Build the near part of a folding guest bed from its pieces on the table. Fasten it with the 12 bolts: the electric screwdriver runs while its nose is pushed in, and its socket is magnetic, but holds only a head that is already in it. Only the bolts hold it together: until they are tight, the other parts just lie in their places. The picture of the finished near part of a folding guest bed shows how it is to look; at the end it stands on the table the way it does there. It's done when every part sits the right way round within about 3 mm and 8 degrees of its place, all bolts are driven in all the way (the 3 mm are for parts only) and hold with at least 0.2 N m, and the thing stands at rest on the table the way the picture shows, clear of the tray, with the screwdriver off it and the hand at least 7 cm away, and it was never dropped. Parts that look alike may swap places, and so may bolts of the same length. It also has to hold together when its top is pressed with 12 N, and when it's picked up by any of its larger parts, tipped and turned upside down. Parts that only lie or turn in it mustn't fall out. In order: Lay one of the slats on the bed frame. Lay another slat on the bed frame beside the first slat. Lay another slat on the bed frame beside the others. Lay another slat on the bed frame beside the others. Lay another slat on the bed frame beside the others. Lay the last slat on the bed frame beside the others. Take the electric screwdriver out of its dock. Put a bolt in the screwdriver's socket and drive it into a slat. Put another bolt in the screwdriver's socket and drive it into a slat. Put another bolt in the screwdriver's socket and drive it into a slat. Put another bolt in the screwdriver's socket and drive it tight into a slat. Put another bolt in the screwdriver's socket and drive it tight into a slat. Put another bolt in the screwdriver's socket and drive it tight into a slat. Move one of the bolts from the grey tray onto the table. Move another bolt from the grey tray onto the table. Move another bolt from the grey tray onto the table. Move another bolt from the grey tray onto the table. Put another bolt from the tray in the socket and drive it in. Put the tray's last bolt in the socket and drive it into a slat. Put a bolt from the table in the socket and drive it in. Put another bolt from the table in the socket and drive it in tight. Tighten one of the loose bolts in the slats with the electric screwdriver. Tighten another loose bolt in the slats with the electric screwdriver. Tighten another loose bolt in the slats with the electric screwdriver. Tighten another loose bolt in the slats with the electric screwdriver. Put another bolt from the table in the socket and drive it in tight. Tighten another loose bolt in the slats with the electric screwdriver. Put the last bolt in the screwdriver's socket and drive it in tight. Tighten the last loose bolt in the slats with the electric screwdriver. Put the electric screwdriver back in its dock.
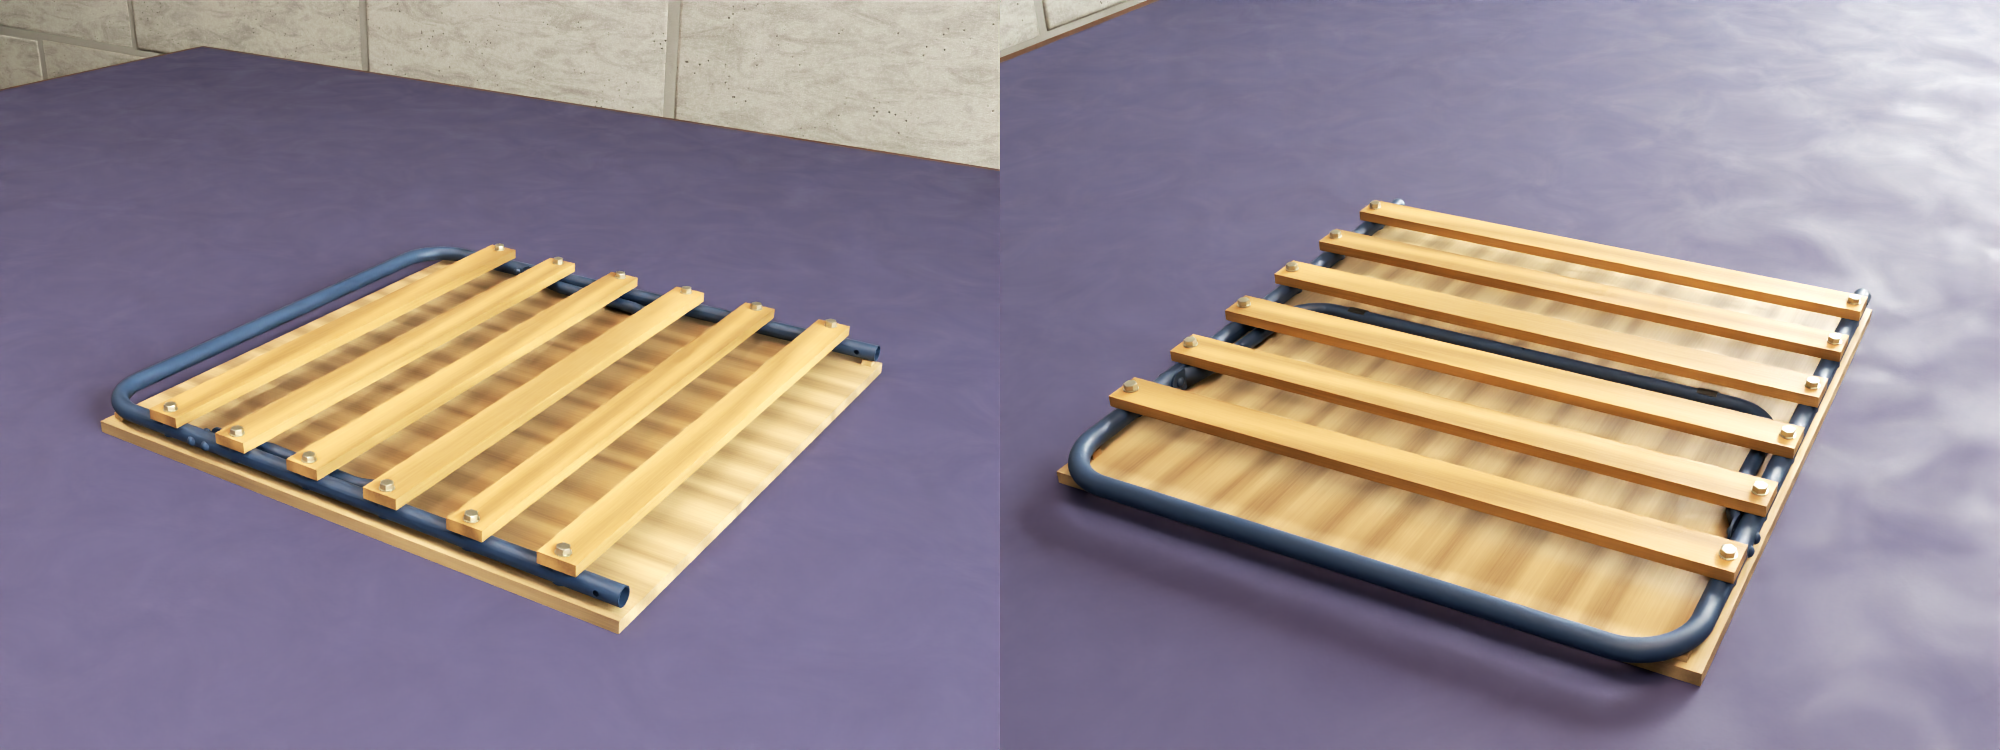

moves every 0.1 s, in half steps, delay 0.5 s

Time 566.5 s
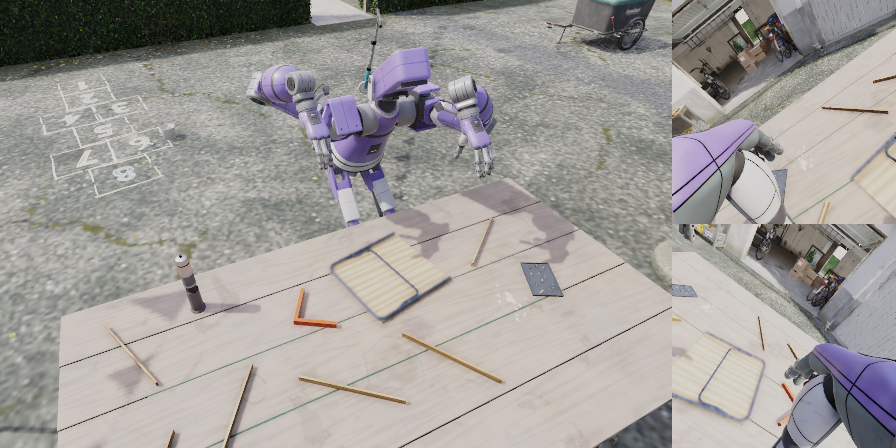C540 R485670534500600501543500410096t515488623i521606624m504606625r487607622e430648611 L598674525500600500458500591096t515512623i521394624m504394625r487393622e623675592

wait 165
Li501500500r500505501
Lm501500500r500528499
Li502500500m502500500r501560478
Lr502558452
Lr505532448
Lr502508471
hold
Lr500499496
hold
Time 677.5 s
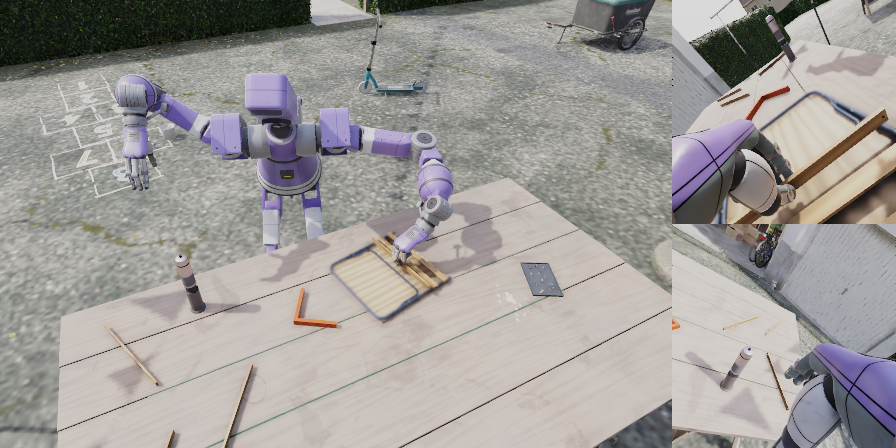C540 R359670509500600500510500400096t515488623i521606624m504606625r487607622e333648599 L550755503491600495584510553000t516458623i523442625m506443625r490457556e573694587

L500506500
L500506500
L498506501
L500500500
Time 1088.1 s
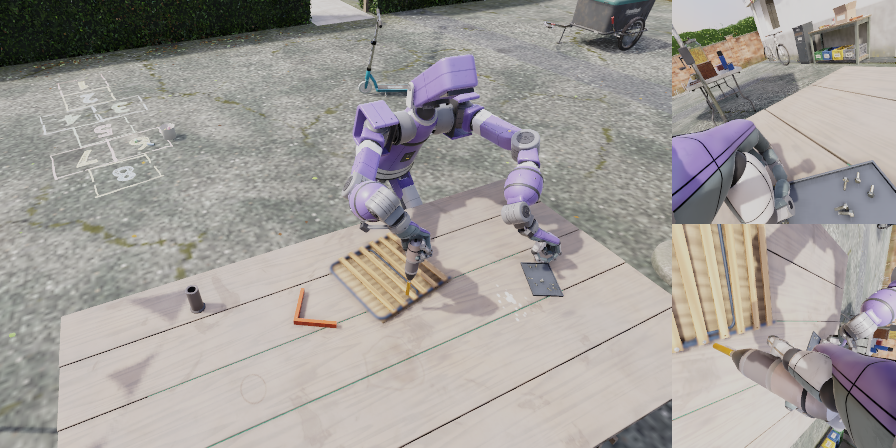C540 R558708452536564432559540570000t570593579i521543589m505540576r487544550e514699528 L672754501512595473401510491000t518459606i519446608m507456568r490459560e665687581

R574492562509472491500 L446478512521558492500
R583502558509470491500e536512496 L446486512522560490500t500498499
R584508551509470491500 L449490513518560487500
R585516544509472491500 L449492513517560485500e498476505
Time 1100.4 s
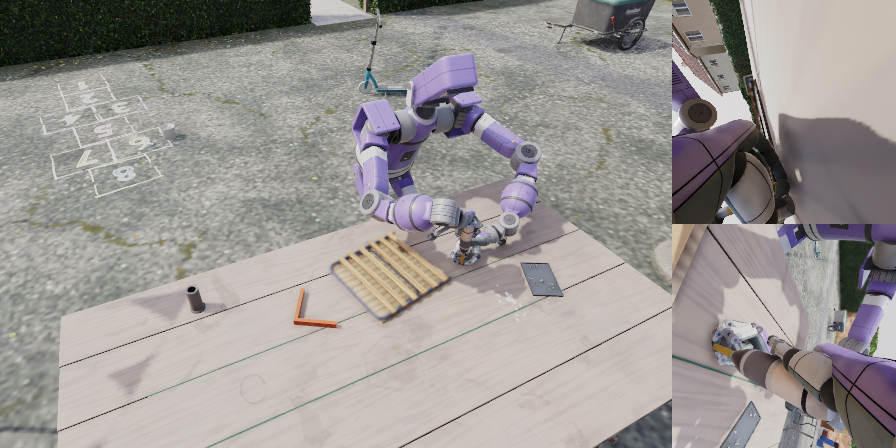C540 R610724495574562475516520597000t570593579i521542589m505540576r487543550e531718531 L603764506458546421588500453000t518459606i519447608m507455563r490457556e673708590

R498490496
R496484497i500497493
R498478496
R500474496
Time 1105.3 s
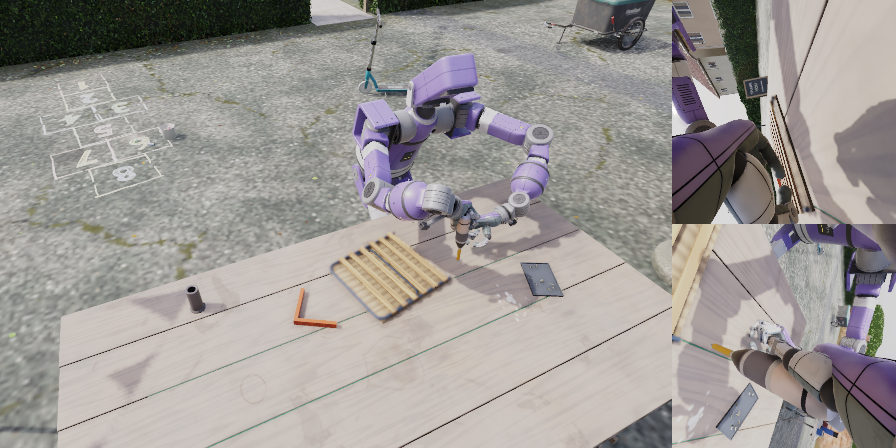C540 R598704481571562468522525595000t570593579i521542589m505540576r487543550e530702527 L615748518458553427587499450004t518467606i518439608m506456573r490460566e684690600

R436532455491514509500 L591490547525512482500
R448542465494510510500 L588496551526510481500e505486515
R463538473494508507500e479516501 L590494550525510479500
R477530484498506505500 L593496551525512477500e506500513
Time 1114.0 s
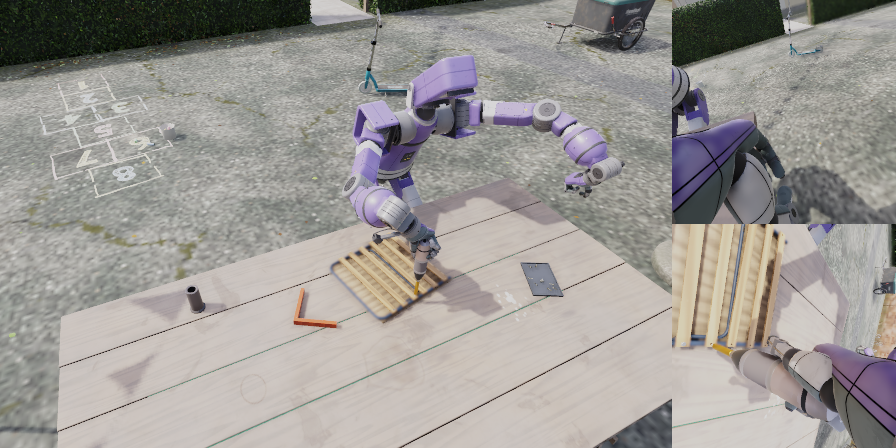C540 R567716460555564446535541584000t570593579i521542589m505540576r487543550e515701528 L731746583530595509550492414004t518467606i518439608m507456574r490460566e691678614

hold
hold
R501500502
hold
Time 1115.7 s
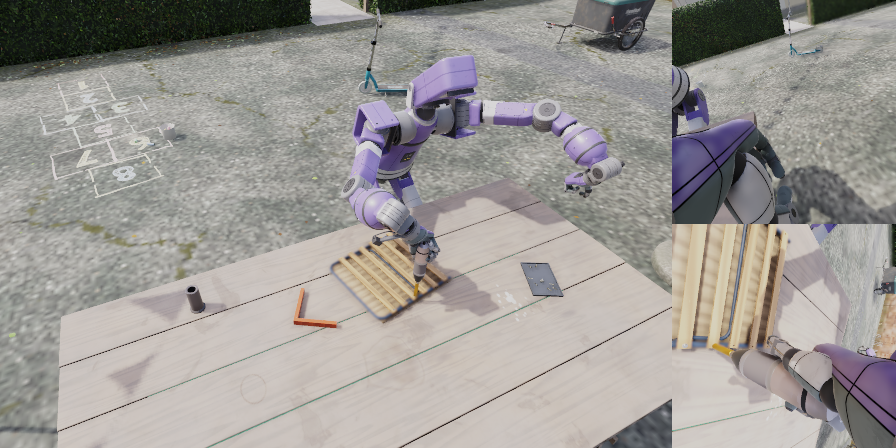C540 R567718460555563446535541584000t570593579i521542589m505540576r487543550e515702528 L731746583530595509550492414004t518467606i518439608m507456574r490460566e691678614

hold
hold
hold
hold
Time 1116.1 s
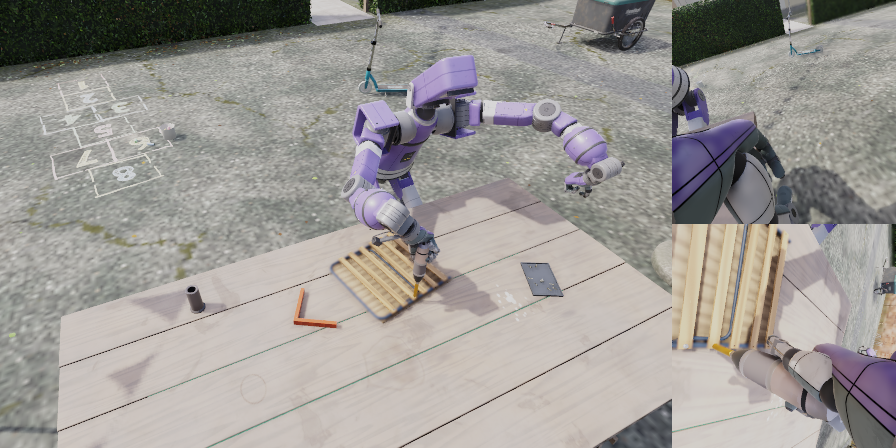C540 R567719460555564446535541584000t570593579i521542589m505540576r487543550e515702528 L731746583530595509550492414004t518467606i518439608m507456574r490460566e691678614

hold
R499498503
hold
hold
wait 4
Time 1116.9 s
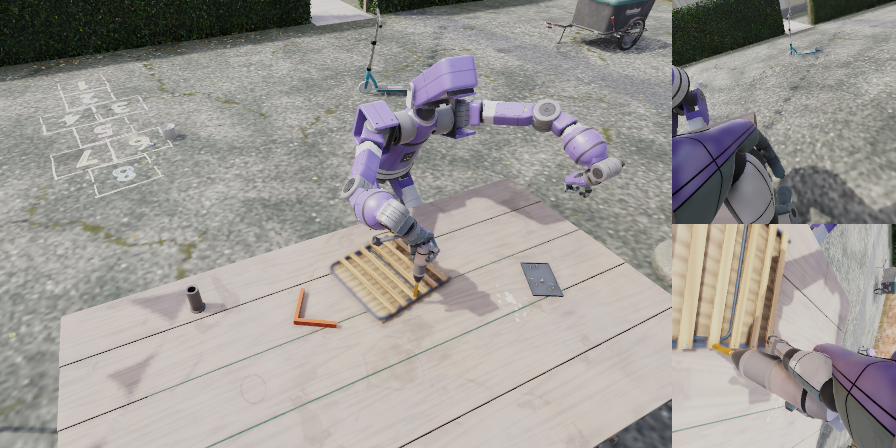C540 R567719460555564446535541584000t570593579i521542589m505540576r487543550e515702528 L731746583530595509550492414004t518467606i518439608m507456574r490460566e691678614

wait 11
R503498501
R504500500
R504500500
R504500503
R499500503
R496500500
R496500497
R500500496
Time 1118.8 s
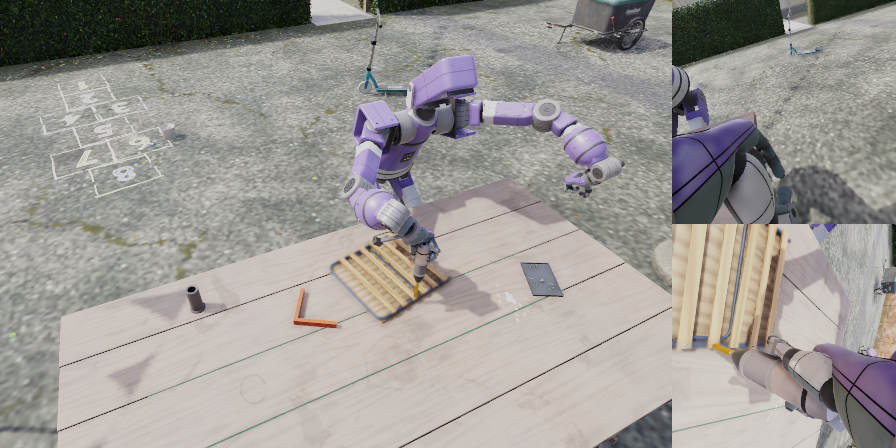C540 R568719460555564446535541584000t570593579i521542589m505540576r487543550e515702528 L731746583530595509550492414004t518467606i518439608m507456574r490460566e691678614

R504500498
R504500500
R504498505
R501498506
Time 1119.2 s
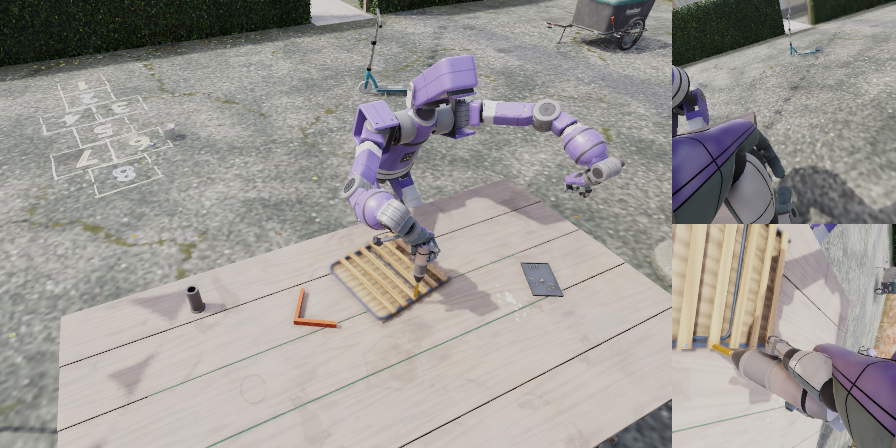C540 R567719460555564446535541584000t570593579i521542589m505540576r487543549e515702528 L731746583530595509550492414004t518467606i518439608m507456574r490460566e691678614

R497498504
R494500501
R495500494
R497498493
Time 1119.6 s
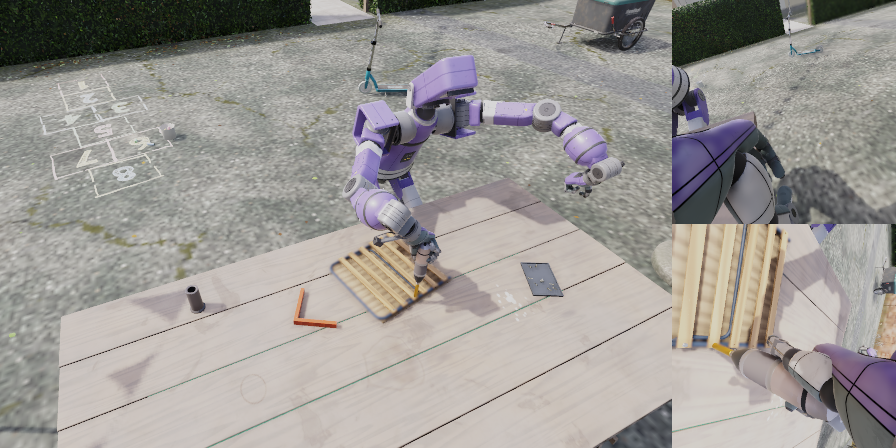C540 R568719460554564446535541584000t570593579i521542589m505540576r487543550e516702528 L731746583530595509550492414004t518467606i518439608m507456574r490460566e691678614

R505500496
R507500501
R506498508
R502498508
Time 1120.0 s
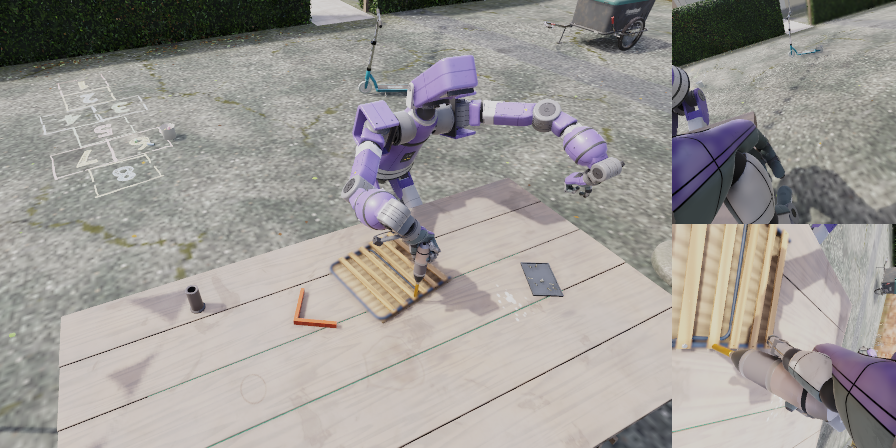C540 R567719460555564446535541584000t570593579i521542589m505540576r487543549e515702528 L731746583530595509550492414004t518467606i518439608m507456574r490460566e691678614

R495498504
R493498499
R496500495
R499500494
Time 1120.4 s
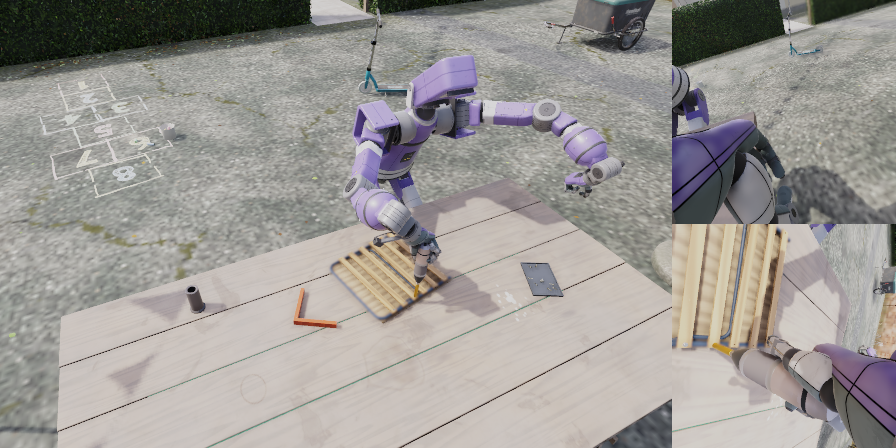C540 R568719460554564446535541584000t570593579i521542588m505540576r487543550e516702528 L731746583530595509550492414004t518467606i518439608m507456574r490460566e691678614

R504500498
R505500502
R504498505
R502498504
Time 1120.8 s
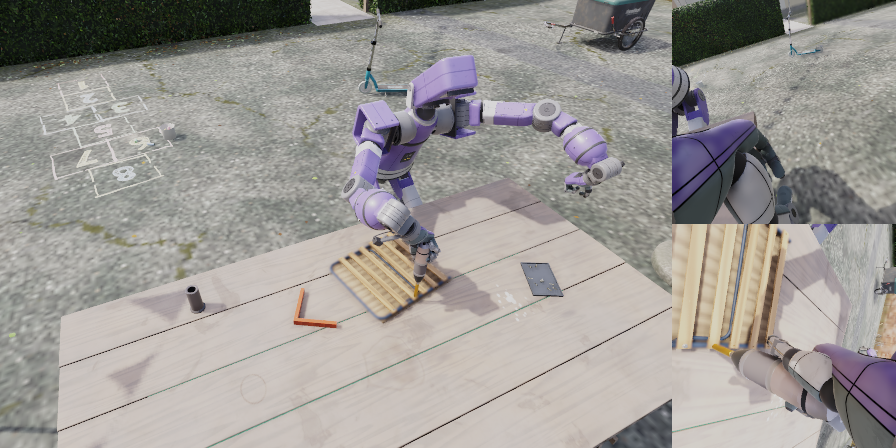C540 R567719460555564446535541584000t570593579i521542588m505540576r487543549e515702528 L731746583530595509550492414004t518467606i518439608m507456574r490460566e691678614

R498500501
hold
hold
hold
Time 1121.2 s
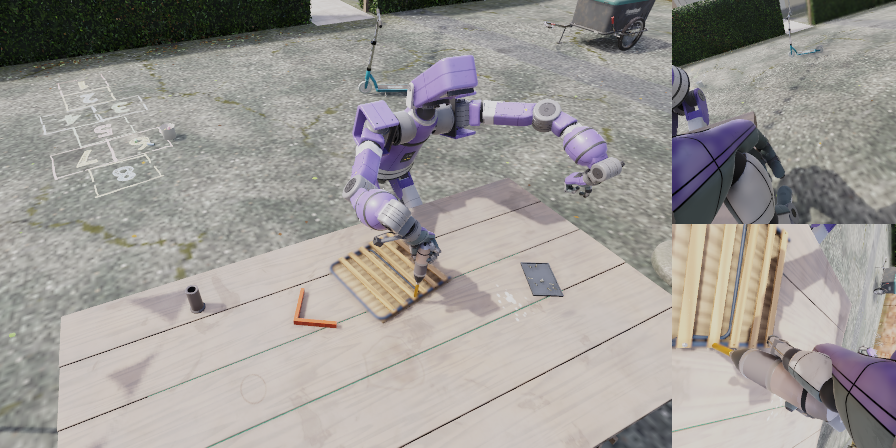C540 R568719460554564446535541584000t570593579i521542588m505540576r487543550e516702528 L731746583530595509550492414004t518467606i518439608m507456574r490460566e691678614

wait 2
Re533524500
hold
R500500500
hold
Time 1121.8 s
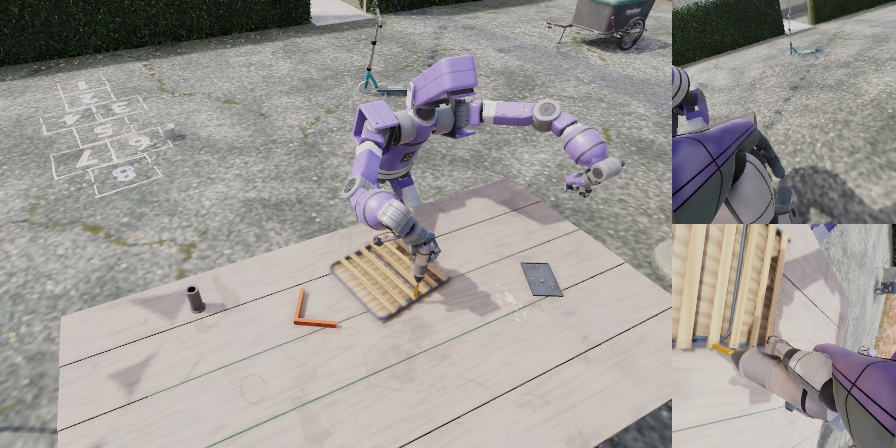C540 R568719460554564446535541584000t570593579i521542588m505540576r487543550e515702528 L731746583530595509550492414004t518467606i518439608m507456574r490460566e691678614

hold
hold
hold
hold
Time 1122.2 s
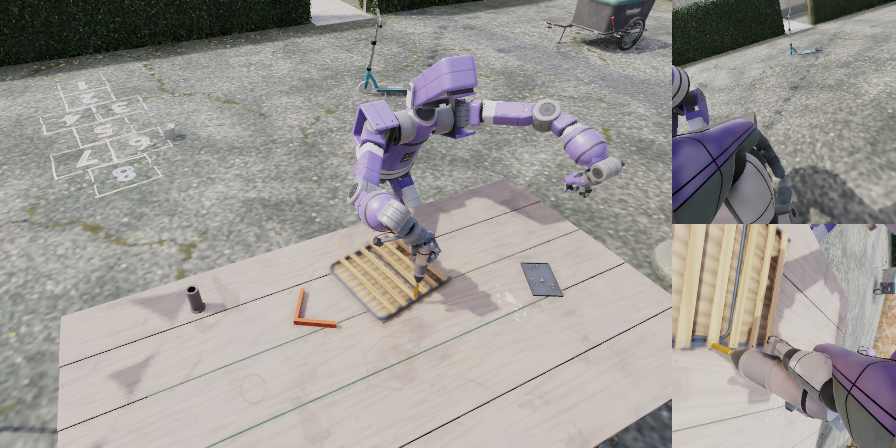C540 R568719460555564446535541584000t570593579i521542588m505540576r487543550e520705528 L731746583530595509550492414004t518467606i518439608m507456574r490460566e691678614

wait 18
R500502500
R500504500
R500506500
R502508499
R502508499
R502508499
hold
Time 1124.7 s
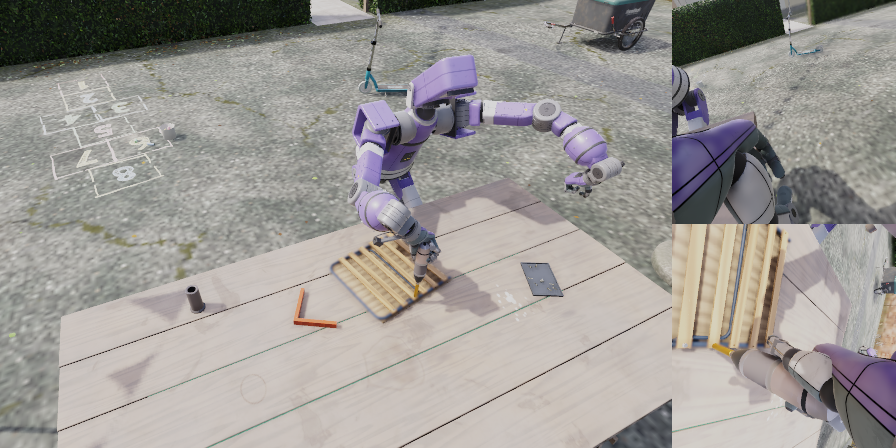C540 R568719460555564446535541584000t570593579i521542588m505540576r487543549e520705528 L731746583530595509550492414004t518467606i518439608m507456574r490460566e691678614

hold
R499506498
hold
Rm501501493
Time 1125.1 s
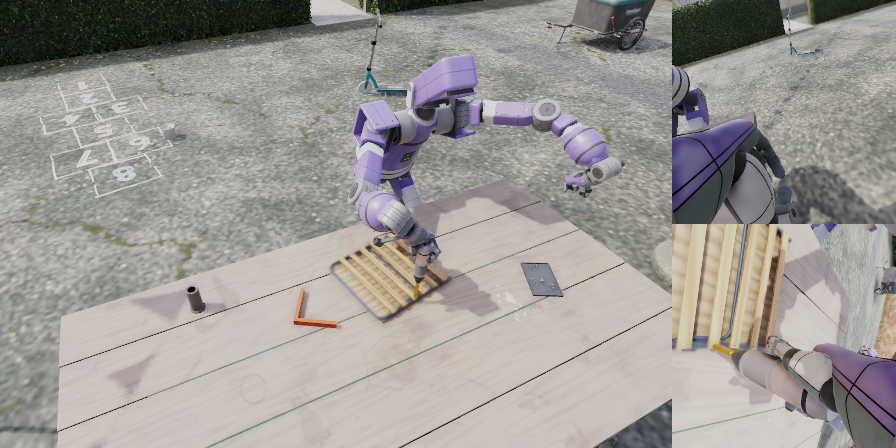C540 R568720460554564446535541584000t570593579i521542588m505540576r487543549e520705528 L731746583530595509550492414004t518467606i518439608m507456574r490460566e691678614

hold
hold
hold
hold
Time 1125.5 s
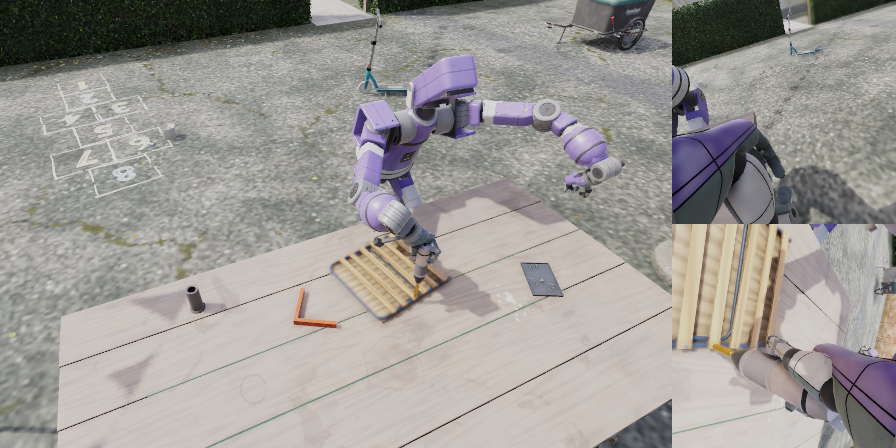C540 R568720460554564446535541584000t570593579i521542588m505540576r487543549e520705528 L731746583530595509550492414004t518467606i518439608m507456574r490460566e691678614

R500506500
hold
hold
hold
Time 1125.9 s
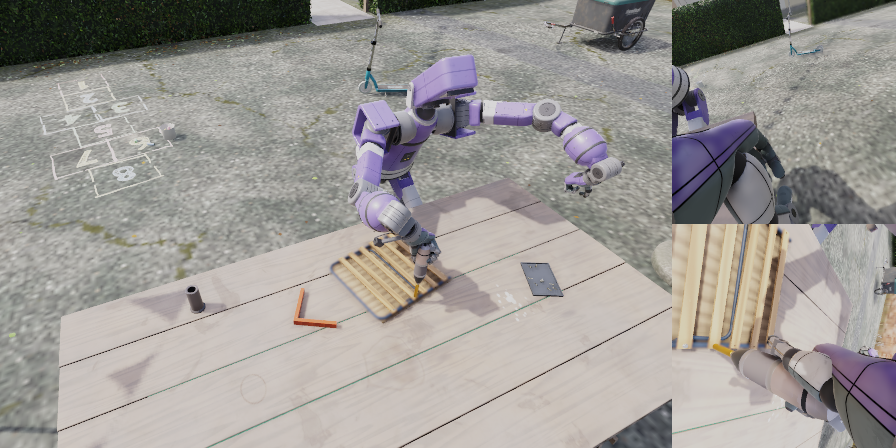C540 R568720460554564446535541584000t570593579i521542588m505540576r487543549e520705528 L731746583530595509550492414004t518467606i518439608m507456574r490460566e691678614

hold
hold
hold
hold
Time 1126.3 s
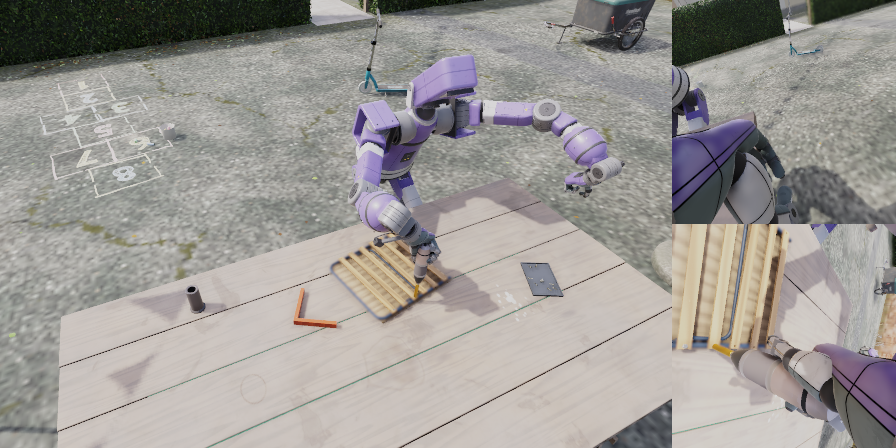C540 R568720460554564446535541584000t570593579i521542588m505540576r487543549e520706528 L731746583530595509550492414004t518467606i518439608m507456574r490460566e691678614

hold
hold
hold
R499502498
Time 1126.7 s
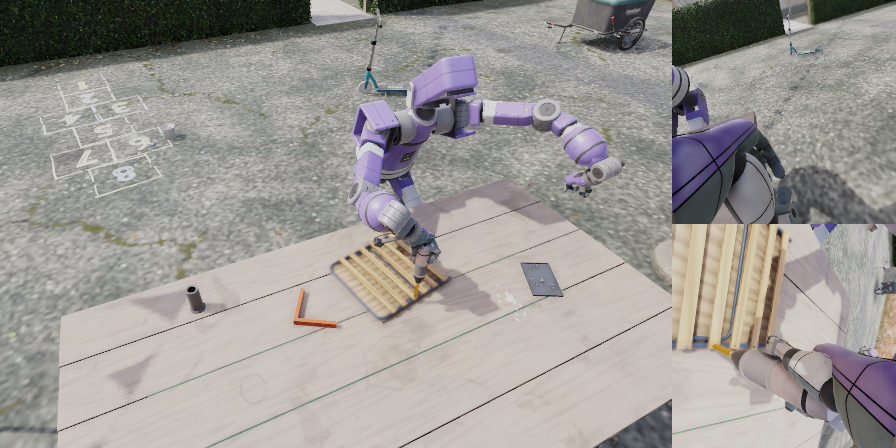C540 R568720460554564446535541584000t570593579i521542588m505540576r487543549e520706528 L731746583530595509550492414004t518467606i518439608m507456574r490460566e691678614

R499500498
R495498504496500497500
R488496517488500493500e453534518
R481496529480500485500
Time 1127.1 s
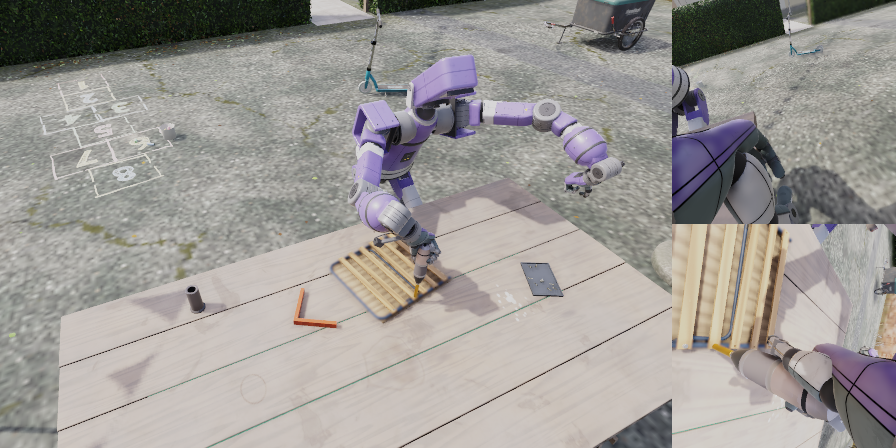C540 R568720460554564446535541584000t570593579i521542588m505540576r487543549e520706528 L731746583530595509550492414004t518467606i518439608m507456574r490460566e691678614

R473496542473500480500
R470498548470500479500
R470502548468500480500e418560566
R473502542471498481500r500502497
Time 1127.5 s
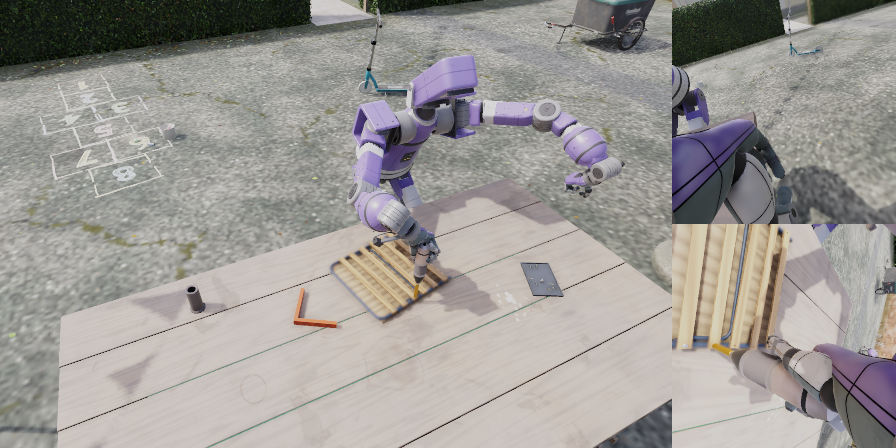C540 R567719461555561443536544582000t570593579i521542588m505540576r487543549e516708529 L731746583530595509550492414004t518467606i518439608m507456574r490460566e691678614

R478500533477498484500
R490492516
R502478499501500502500
R516468477516500510500
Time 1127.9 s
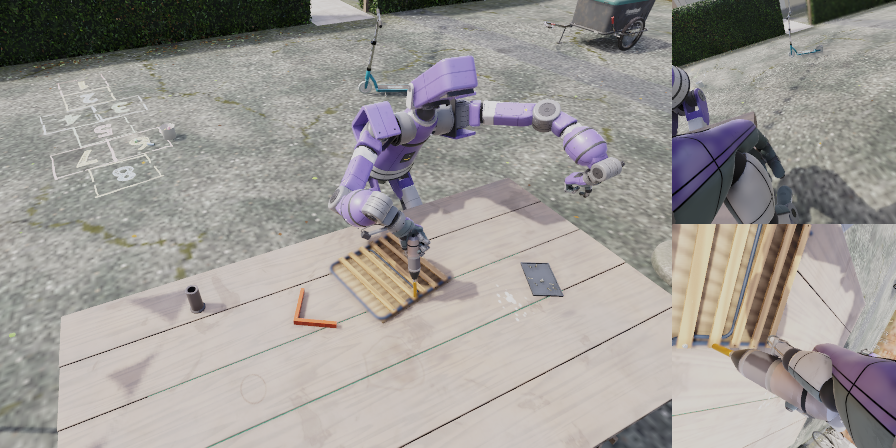C540 R562718470562540432543555572000t570593579i521542588m505540576r487543549e499722540 L731746583530595509550492414004t518467606i518439608m507456574r490460566e691678614

R528464456528498518500
R536464445537498522500
R536470445539500526500
R530480457532502525500
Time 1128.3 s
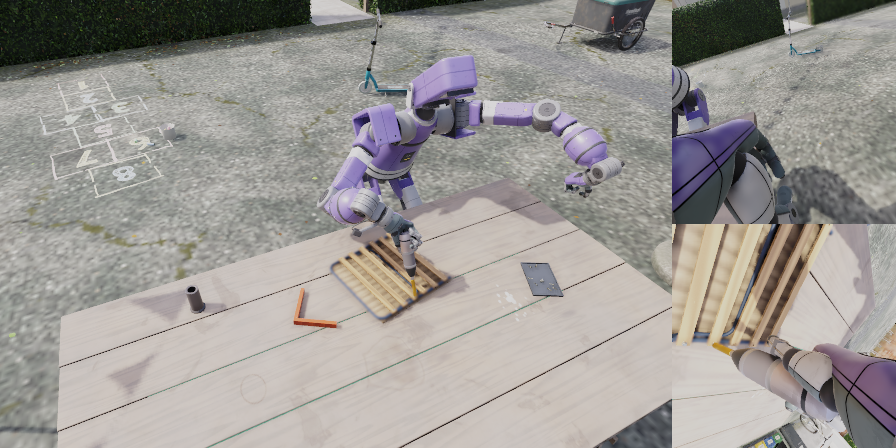C540 R559716473564529429547559566000t570593579i521542588m505540576r487543549e494725546 L731745583530595509550492414004t518467606i518439608m507456574r490460566e691678614

R520488473521502517500
R509494487511502510500
R502498495
hold
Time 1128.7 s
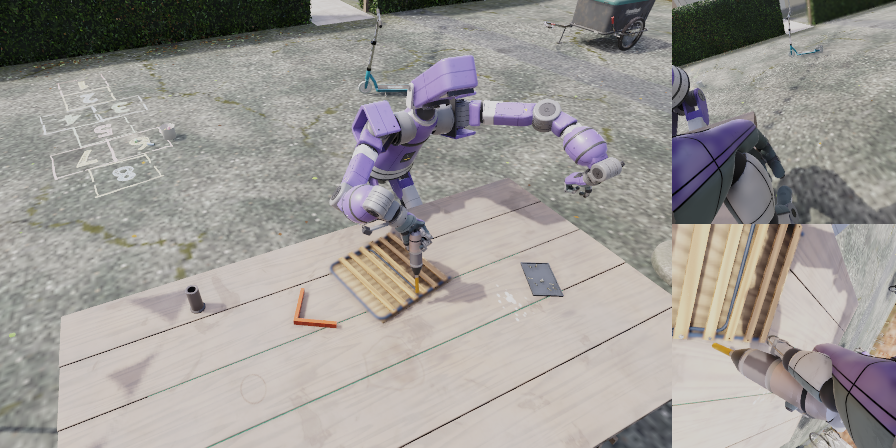C540 R565711463560553440538547580000t570593579i521542588m505540576r487543549e510708531 L731746583530595509550492414004t518467606i518439608m507456574r490460566e691678614

hold
hold
hold
hold
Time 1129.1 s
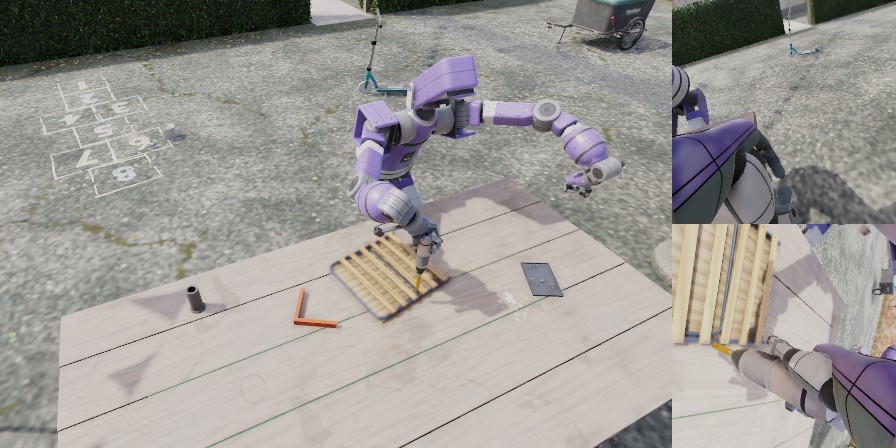C540 R568710459555564446535541584000t570593579i521542588m505540576r487543549e519698527 L731746583530595509550492414004t518467606i518439608m507456574r490460566e691678614

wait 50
B499501495
B498503485
B497506473
B497509463
B496511454
B495513444
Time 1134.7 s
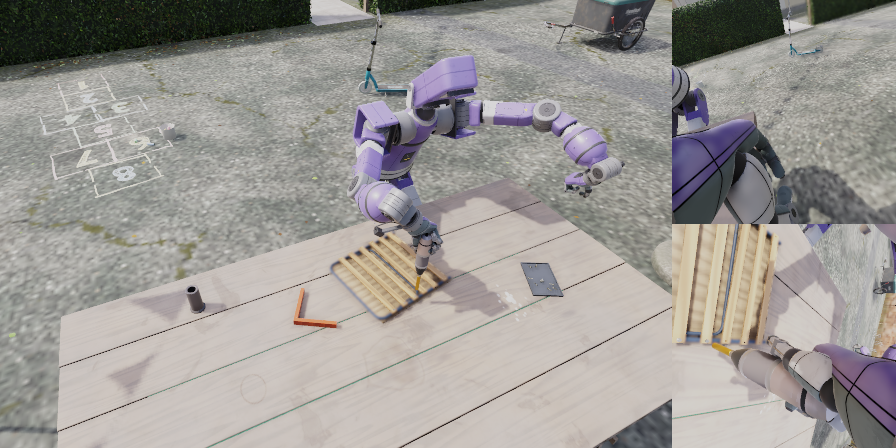C540 R567710459554564445536542584000t570593579i521542588m505540576r487543549e519698527 L731746582530595509549492413004t518467606i518439608m507456574r490460566e691678614

B494515435
B493516431
B493517424
B493518421
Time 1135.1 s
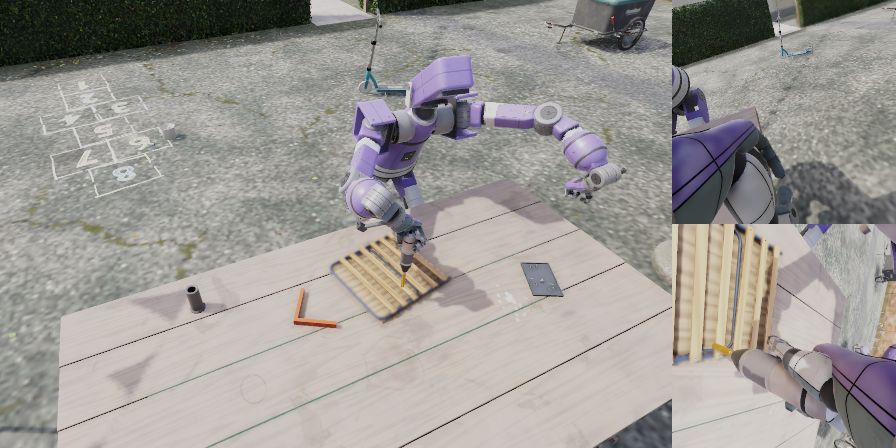C540 R551710463549564440544542580000t570593579i521542588m505540576r487543549e510698535 L726746569531595506540492409004t518467606i518439608m507456574r490460566e690678604

B493519418
B493519418
B493519420
B493518423
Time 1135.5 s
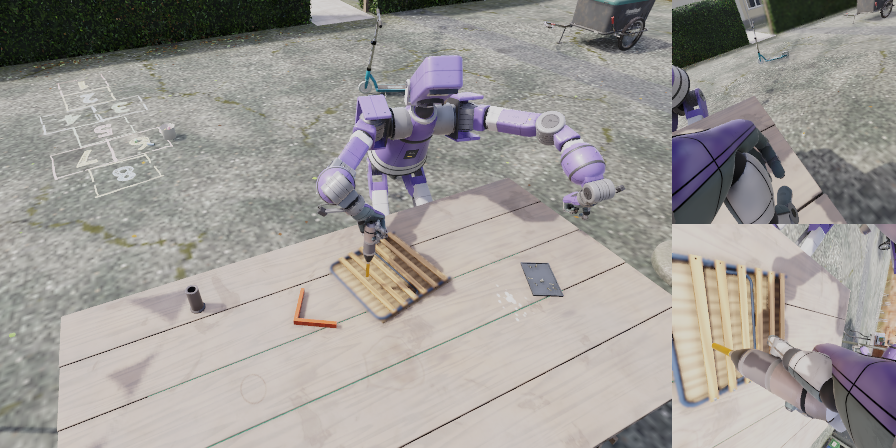C540 R520710475535563431559542569000t570593579i521542588m505540576r487543549e494698554 L713746543532595499521492403004t518467606i518439608m507456574r490460566e684678585

Rr501502497 B493517425
B494515431
B495514440
B495512446
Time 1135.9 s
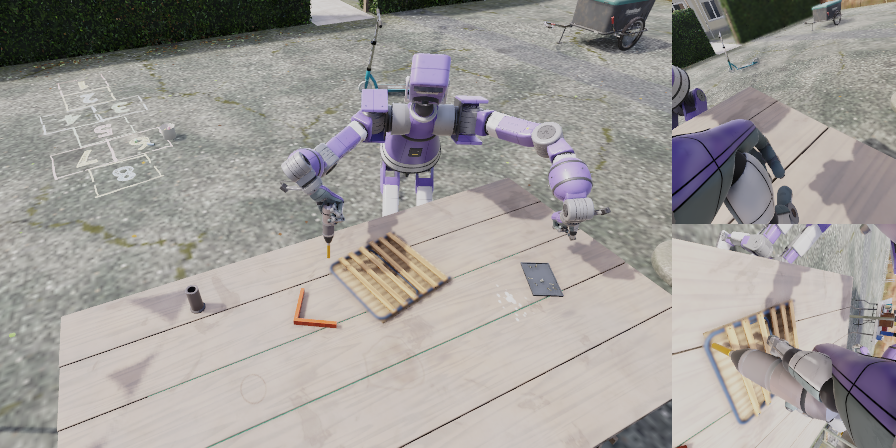C540 R487710497518563425574542553000t570593579i521542588m505540576r487543549e481698580 L691746517530595492497492400004t518467606i518439608m507456574r490460566e673678565

B495510455
B496508465
B498506476
B499503488
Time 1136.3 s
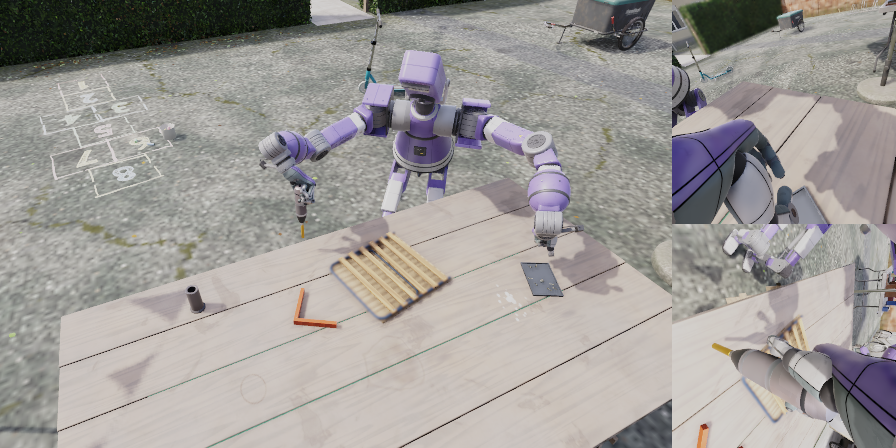C540 R464710521502563423583542537000t570593579i521542588m505540576r487543549e475698603 L668745500528595486477492403004t518467606i518439608m507456574r490460566e660678550

hold
hold
hold
hold
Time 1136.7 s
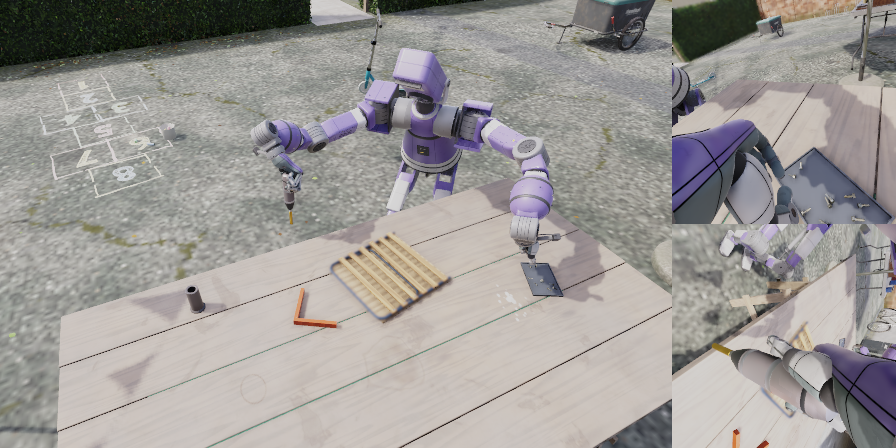C540 R454710536494563423587542527000t570593579i521542588m505540576r487543549e474698617 L654745492526595483467492406004t518467606i518439608m507456574r490460566e652678543

hold
hold
hold
hold
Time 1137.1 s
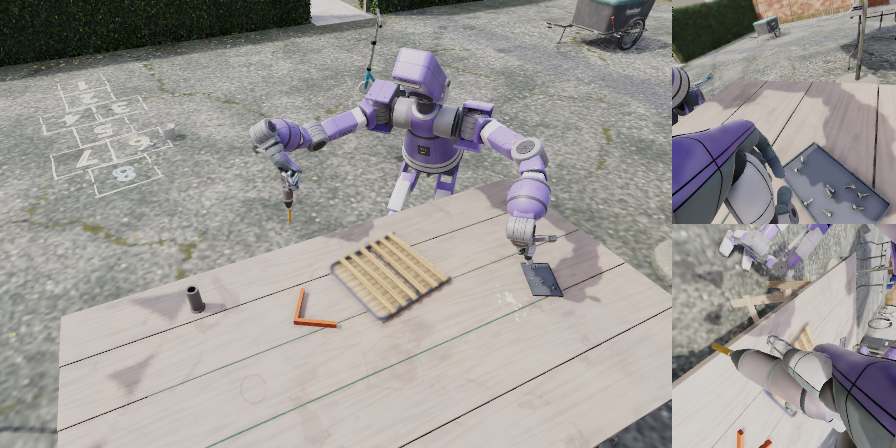C540 R454710537493564423587542527000t570593579i521542588m505540576r487543549e474698617 L653746492526595482466492406004t518467606i518439608m507456574r490460566e652678542

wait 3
L500510500
L500524500e502520499
L500536500
L500542500
L499538498498500501500
L500540500
L502528499
hold
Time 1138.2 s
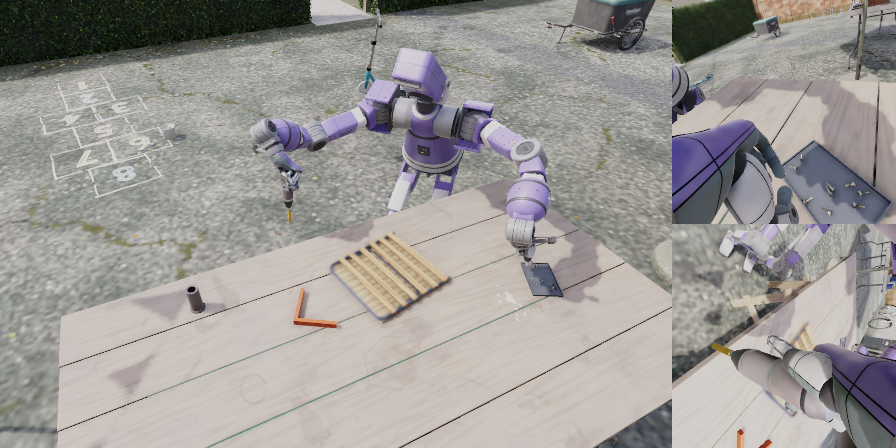C540 R454710537493564423587542527000t570593579i521542588m505540576r487543549e474700617 L653749492526595483466492406004t518467606i518439608m507456574r490460566e652681542

hold
hold
hold
L501500502499500498500
